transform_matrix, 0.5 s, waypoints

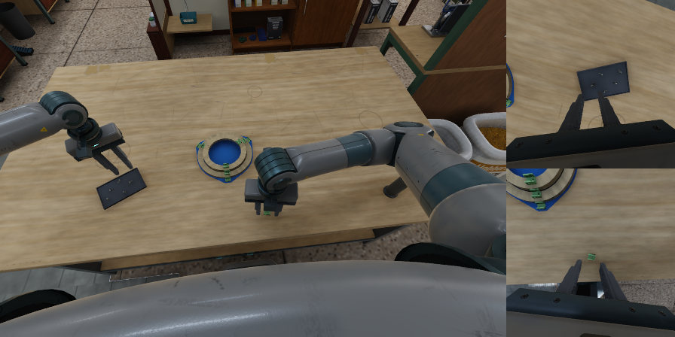R 339 -76 57, 0 0 -100, -19 -98 0, 44. L 537 387 75, -1 0 -100, -42 91 0, 34. Camera 122 -6 700, 50 -6 -86, -11 -99 0
right matrix: 0.982 -0.187 -0.001 0.339 -0.187 -0.982 0.000 -0.076 -0.001 0.000 -1.000 0.057; gripper: 0.044
left matrix: -0.905 -0.425 -0.009 0.537 -0.425 0.905 0.001 0.387 0.007 0.005 -1.000 0.075; gripper: 0.034

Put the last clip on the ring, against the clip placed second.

right matrix: 0.982 -0.186 -0.002 0.339 -0.186 -0.982 0.001 -0.077 -0.003 -0.001 -1.000 0.057
left matrix: -0.880 -0.475 -0.011 0.540 -0.475 0.880 0.004 0.442 0.008 0.008 -1.000 0.075
